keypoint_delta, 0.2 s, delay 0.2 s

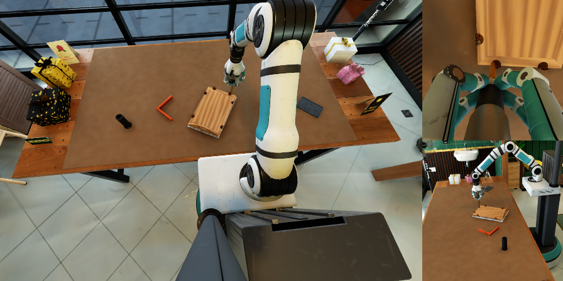R 128 705 660, 3 100 -2, -26 3 97, 20, tips 0 -22 144, 17 -7 141, 10 12 140, -11 13 142, -19 -7 143. Base. Camera 836, 0 92 38, 100 0 0

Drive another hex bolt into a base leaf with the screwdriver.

R500506500496501514504500485t499518489i476507483m488481483r512481484l524505484 B500500500
